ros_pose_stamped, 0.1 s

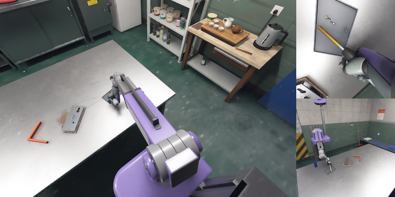R 626 23 41, 6 91 -40, -29 -37 -88, 0, tips 36 65 102, 19 31 74, 5 29 74, -9 26 69, -20 27 70. Base. Head -38 55. Camera 13 126 894, 45 -35 -82, -61 -79 0
pose: {position: {x: 0.6262, y: 0.0226, z: 0.0415}, orientation: {x: -0.826, y: 0.139, z: 0.058, w: 0.543}}
gripper: {position: 0.0000}
thumb: {thumb_x: 0.0357, thumb_y: 0.0655, thumb_z: 0.1016}
index: {index_x: 0.0191, index_y: 0.0315, index_z: 0.0735}
middle: {middle_x: 0.0053, middle_y: 0.0289, middle_z: 0.0739}
ring: {ring_x: -0.0086, ring_y: 0.0259, ring_z: 0.0686}
little: {little_x: -0.0200, little_y: 0.0272, little_z: 0.0695}
base: {forward: 0.0000, left: 0.0000, turn_left: 0.000}
head: {pan: -0.662, tilt: 0.960}

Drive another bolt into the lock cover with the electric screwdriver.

pose: {position: {x: 0.6233, y: 0.0232, z: 0.0445}, orientation: {x: -0.827, y: 0.138, z: 0.061, w: 0.542}}
thumb: {thumb_x: 0.0341, thumb_y: 0.0703, thumb_z: 0.0990}
index: {index_x: 0.0201, index_y: 0.0297, index_z: 0.0654}
middle: {middle_x: 0.0053, middle_y: 0.0288, middle_z: 0.0740}
ring: {ring_x: -0.0090, ring_y: 0.0280, ring_z: 0.0506}
little: {little_x: -0.0180, little_y: 0.0272, little_z: 0.0496}
base: {forward: 0.0000, left: 0.0001, turn_left: 0.000}
